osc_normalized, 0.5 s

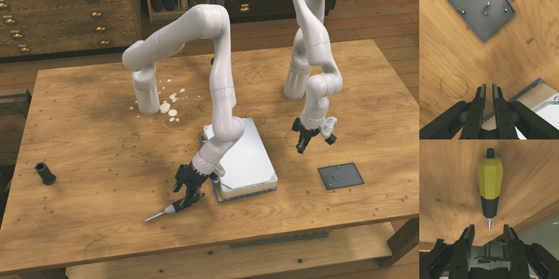R 563 -230 84, 18 -53 -83, 94 34 -2, 52. L 440 230 103, 0 0 -100, 78 -63 0, 12. Camera 1148 -214 1131, -61 8 -79, 14 99 0

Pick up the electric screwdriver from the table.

[0.005, -0.003, -0.026, -0.008, 0.000, 0.001, -0.23, 0.156, 0.288, -0.072, 0.002, -0.001, -0.544, 0.71]
